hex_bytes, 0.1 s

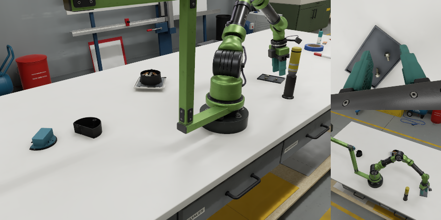R 531 459 1328, 17 98 4, 21 0 -98, 45. Camera 1269, -1 44 90, 100 2 0

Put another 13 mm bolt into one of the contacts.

7FE8008478028017F3D28
